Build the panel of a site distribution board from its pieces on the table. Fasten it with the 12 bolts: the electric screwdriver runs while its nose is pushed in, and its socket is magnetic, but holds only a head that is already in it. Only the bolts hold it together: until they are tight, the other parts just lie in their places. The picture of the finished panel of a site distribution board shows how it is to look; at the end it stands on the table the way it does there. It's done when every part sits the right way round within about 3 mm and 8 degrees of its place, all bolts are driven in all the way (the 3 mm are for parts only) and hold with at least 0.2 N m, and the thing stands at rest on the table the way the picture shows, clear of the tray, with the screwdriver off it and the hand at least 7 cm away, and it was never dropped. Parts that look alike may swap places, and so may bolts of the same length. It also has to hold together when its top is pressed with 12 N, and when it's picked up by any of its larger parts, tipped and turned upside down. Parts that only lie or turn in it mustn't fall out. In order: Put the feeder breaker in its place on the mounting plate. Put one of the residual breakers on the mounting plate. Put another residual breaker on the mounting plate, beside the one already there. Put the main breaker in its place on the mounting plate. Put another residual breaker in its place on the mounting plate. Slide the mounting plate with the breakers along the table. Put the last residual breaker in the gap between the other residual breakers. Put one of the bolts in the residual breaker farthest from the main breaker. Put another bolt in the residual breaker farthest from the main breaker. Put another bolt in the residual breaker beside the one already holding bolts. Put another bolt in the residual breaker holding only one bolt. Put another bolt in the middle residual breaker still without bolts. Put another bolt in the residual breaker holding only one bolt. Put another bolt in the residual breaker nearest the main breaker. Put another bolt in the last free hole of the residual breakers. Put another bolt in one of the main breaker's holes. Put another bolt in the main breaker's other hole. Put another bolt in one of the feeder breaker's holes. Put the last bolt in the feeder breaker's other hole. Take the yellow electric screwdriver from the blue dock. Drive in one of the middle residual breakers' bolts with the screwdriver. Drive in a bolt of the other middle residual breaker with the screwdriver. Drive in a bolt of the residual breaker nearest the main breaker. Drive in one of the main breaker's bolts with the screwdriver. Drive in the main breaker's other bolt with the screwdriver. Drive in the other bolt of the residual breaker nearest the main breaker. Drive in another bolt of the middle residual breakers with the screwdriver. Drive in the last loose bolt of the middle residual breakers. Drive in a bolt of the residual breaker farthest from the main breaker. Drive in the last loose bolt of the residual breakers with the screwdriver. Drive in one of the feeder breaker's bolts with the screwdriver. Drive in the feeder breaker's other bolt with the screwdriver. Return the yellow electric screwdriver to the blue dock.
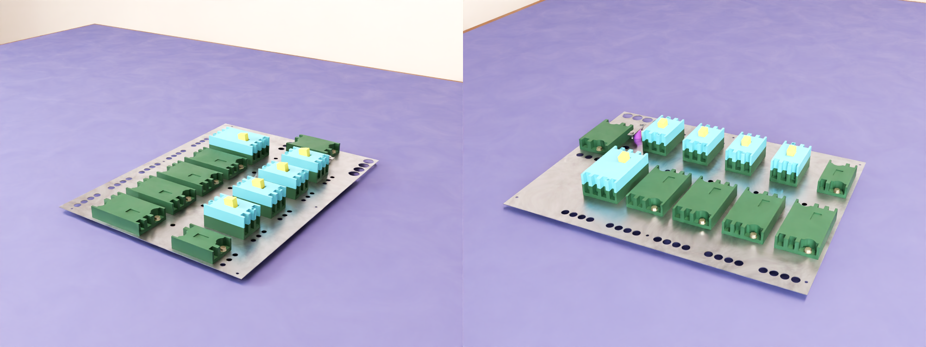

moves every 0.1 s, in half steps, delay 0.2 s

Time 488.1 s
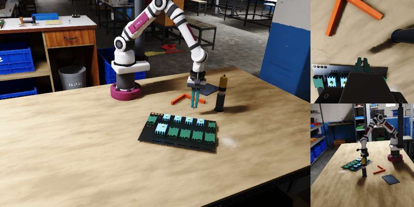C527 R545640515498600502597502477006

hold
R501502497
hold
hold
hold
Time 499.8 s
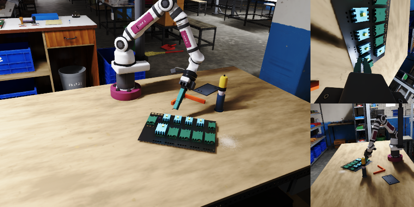C527 R523636506463579452451439437006

R472496497471556478500
R472496497471556478500
R474496498470554481500
R474496498470554481500
R474498498468554479500
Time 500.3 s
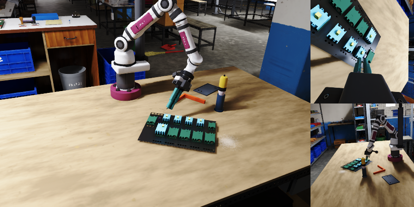C527 R515635505454576453418444489006

R472500497468554479500
R472502497466552482500
R474504498465552482500
R474504498465552482500
R474504498465552482500
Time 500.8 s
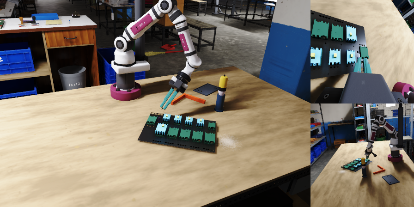C527 R508634503445571456418465546006

R474504498463550483500
R474504498461550484500
R474506498461548484500
R475508500463546485500
R478512499469538489500
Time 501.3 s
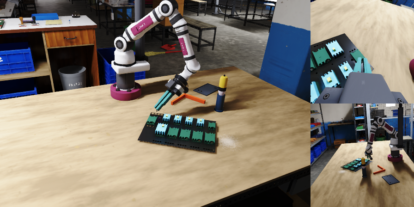C527 R500635502436566461448501586006

R485516499477528493500
R492516501488516496500
R498512501495506497500
R500506500
hold
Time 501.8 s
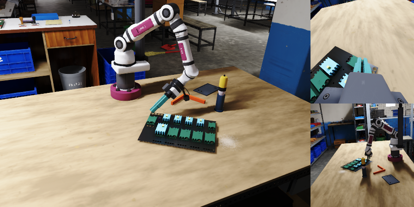C527 R495639502431564465474523594006

hold
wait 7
R500502500
R500506500
R500512500
R500514500
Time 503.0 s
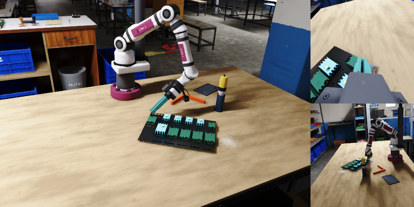C527 R495639502431564465474524594006

R500512500
R500508500
hold
R500502500
hold
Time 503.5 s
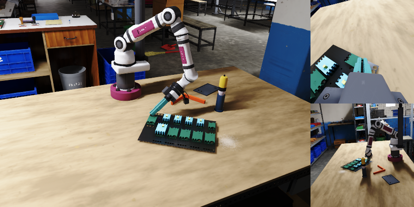C527 R495642502431564465474524594006

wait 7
R500500500500500500514
R500500500500500500504
hold
hold
hold
hold
hold
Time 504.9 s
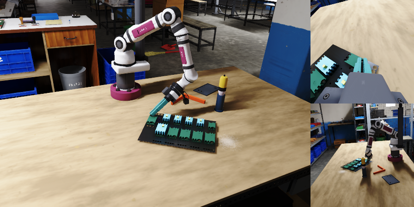C527 R495642502431564465474524594007

hold
hold
hold
hold
hold
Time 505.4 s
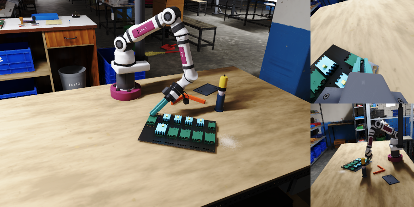C527 R495642502431564465474524594010

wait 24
R500498500
R500492500
R503486503501500497500
R510480509501498491500
R522480522504494480500
R537484540509492463500
R552490554514490453500
